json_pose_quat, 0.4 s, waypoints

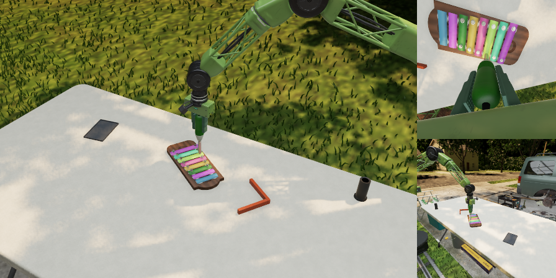R 1034 84 142, -1 0 -100, 89 -45 0, 36. Base. Camera 812 1473 1123, 11 -80 -59, -99 -14 1
{"arm": {"position": [1.034, 0.084, 0.142], "rotation": [0.001, -0.851, -0.526, 0.003], "gripper": 0.036}, "base": [0.000, 0.000, 0.000]}

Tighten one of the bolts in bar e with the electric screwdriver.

{"arm": {"position": [1.033, 0.083, 0.136], "rotation": [0.002, -0.851, -0.526, 0.003], "gripper": 0.020}}
